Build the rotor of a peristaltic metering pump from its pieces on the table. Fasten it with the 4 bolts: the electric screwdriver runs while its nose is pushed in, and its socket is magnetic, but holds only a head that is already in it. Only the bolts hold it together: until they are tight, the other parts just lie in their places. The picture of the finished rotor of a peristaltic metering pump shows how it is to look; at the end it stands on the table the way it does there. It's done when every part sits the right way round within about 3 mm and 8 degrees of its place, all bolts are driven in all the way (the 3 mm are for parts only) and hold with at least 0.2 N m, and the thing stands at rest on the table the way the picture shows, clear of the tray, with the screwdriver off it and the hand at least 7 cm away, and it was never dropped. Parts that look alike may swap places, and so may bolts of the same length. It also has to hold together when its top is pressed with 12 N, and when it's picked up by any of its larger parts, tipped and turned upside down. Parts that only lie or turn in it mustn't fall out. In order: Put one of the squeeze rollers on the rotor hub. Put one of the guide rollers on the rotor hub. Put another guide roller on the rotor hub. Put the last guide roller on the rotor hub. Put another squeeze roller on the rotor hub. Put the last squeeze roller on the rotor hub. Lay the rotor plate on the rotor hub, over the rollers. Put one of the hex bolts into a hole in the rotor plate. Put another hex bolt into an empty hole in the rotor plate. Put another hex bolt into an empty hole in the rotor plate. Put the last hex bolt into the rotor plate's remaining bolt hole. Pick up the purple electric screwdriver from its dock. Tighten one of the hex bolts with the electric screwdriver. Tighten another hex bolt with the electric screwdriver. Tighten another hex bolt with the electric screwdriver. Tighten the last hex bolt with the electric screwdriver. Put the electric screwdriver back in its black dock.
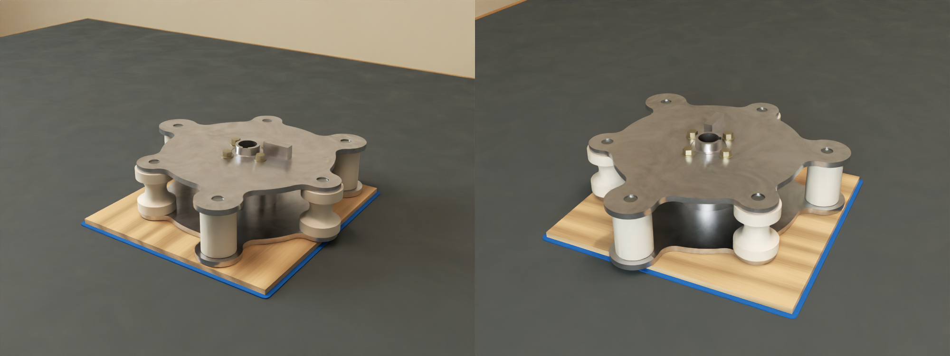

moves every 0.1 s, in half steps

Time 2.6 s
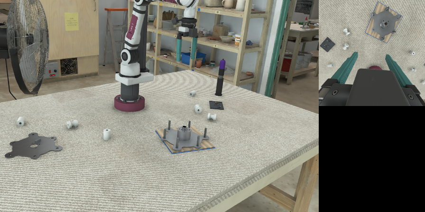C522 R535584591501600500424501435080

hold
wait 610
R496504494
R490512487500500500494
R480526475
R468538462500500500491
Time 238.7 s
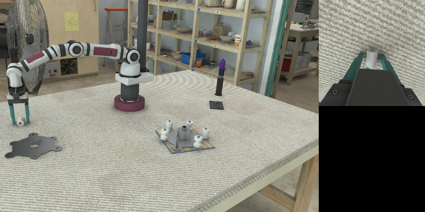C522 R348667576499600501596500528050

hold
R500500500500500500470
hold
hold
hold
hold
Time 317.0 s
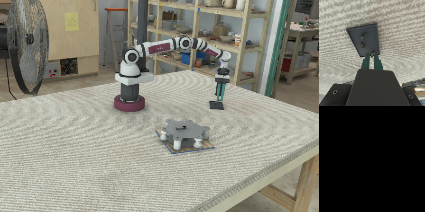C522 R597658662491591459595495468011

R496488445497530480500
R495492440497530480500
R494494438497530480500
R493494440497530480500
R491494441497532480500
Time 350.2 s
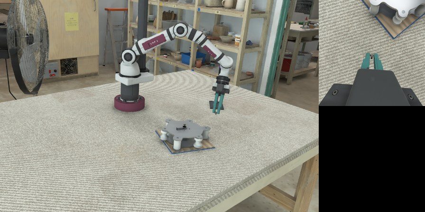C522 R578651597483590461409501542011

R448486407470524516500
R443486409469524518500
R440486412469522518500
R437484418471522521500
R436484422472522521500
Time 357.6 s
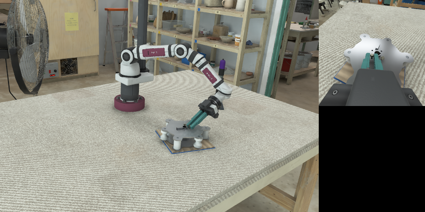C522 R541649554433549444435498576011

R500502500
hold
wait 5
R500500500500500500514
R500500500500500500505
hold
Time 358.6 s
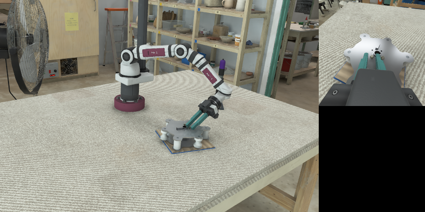C522 R541649554433549444435498576025

hold
hold
hold
hold
hold
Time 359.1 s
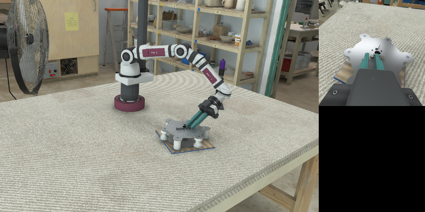C522 R541649554433549444435498576016

hold
hold
hold
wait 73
R500498500
R500492500
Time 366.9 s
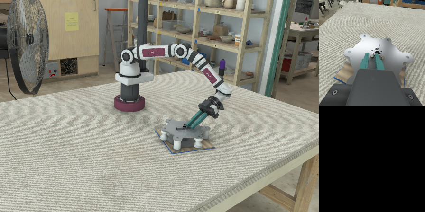C522 R541649554433549444435498576016

R504482501
R507474505499498497500
R518472514497496490504
R533474526498496484500
R548484538498494478500
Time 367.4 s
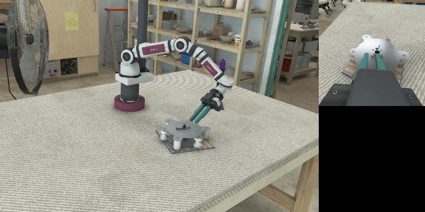C522 R546643558439554442433505574020

R558498548496492471500
R568508558497492464500
R569510565500492461500
R569512570504492463500
R567512575506492462503
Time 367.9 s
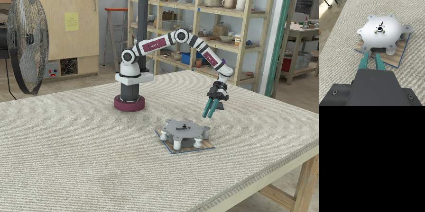C522 R562645572461567437433526569020

R565512581509492461500
R564512585511494461496
R562512590514496463497
R558512593518496464500
R554514598520496465500
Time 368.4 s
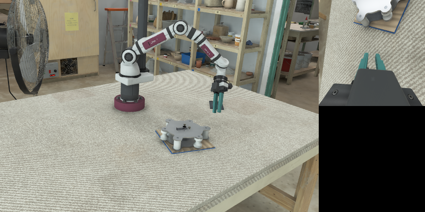C522 R579648595489581443440541569020

R550512603524498466500
R544512607527498470500
R539512610528498472500
R536512613532500474504
R530512617535500477500
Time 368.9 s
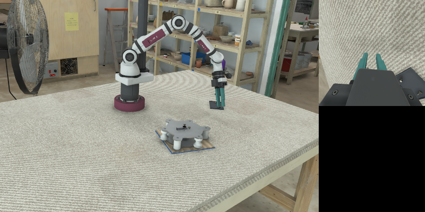C522 R592652624513592462451539578024

R522512620536500480500
R517510622537502482500
R513508623537502487500
R506508622540500492500
R501510614536500495500
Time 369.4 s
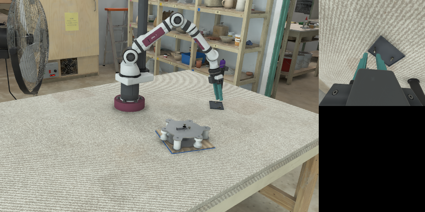C522 R596654659527596494457517588024

R497508602534500496500
R494508581529500498500
R495506556520500499500
R496504533513500501500
hold
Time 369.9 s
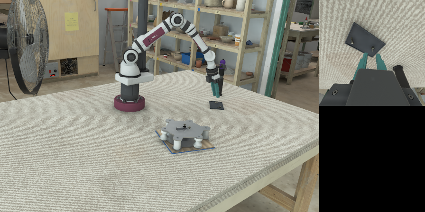C522 R595656676528595511457502590024

R500500504
hold
hold
hold
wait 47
R500502500500500500503
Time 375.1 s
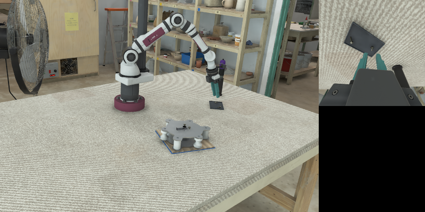C522 R595656676528595512457502590024

R500506500
R500514500500500500492
R502524501
R502530501500500500493
R500530500
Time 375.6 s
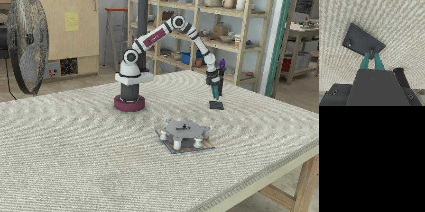C522 R595660676528595512457501590016

R500528500
R500522500
R500516500
R500510500
R500506500
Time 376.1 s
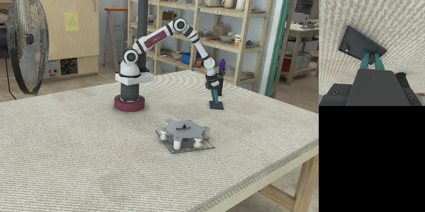C522 R595666676528595512457501590016

hold
hold
R500500500500502500491
hold
R500500500500500500500
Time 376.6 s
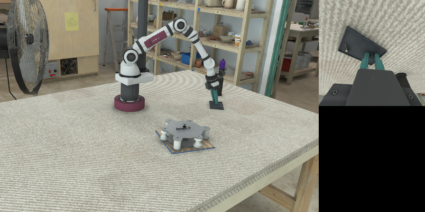C522 R595666676528595511458501591011

hold
hold
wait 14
R500498500
R500494500
R500488500
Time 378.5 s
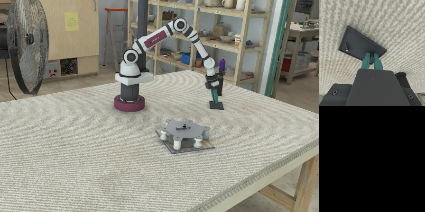C522 R595665676528595512458502591011

R498478499502502501500
R495468496503506503500
R492464493505512504500
R489468489509518505500
R485474483514522508500
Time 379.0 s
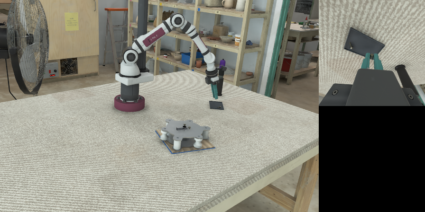C522 R594658675527595513465497594011

R481482482517528511500
R481488482517530511500
R479490483517532511500
R479490483517532511500
R480490486517530511500
